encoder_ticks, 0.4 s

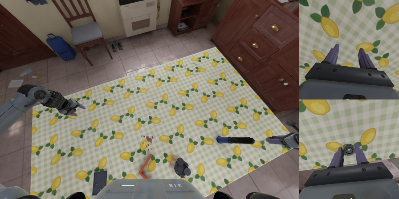R joints 24 96 -67 64 -52 22 -134, 206 -788 65, 0 0 -100, 37 -93 0, 37. L joints 51 76 -68 94 -75 -10 -30, 398 501 62, -1 -1 -100, 71 -70 0, 60. Torso joints 484. Base. Head 0 69. Camera 216 0 751, 36 0 -93, 0 -100 0
2323,3136,1282,2775,1458,2300,519,37,2629,2908,1277,3113,1195,1937,1708,60,484,0,0,2048,2048,2830

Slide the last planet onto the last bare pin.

2322,3134,1282,2773,1459,2300,519,0,2628,2908,1276,3112,1198,1936,1707,60,491,0,0,2048,2046,2830
